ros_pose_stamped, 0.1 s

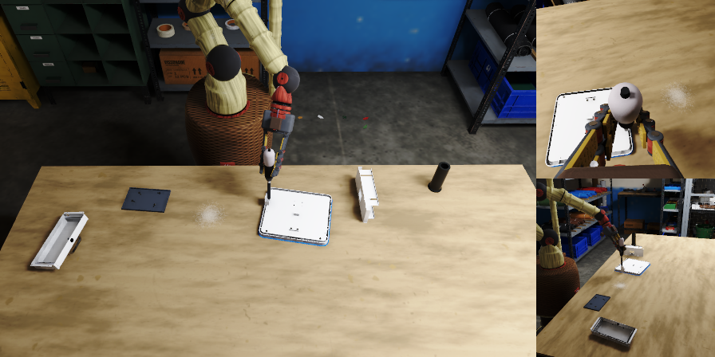R 483 172 932, 60 -18 -78, -27 -96 2, 29. Base. Camera 1373 171 1893, -66 0 -75, 0 100 0
pose: {position: {x: 0.4825, y: 0.1720, z: 0.9323}, orientation: {x: 0.935, y: -0.124, z: 0.329, w: 0.053}}
gripper: {position: 0.0287}
base: {forward: 0.0000, left: 0.0000, turn_left: 0.000}

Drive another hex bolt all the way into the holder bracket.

pose: {position: {x: 0.4835, y: 0.1729, z: 0.9306}, orientation: {x: 0.935, y: -0.124, z: 0.329, w: 0.053}}
gripper: {position: 0.0001}
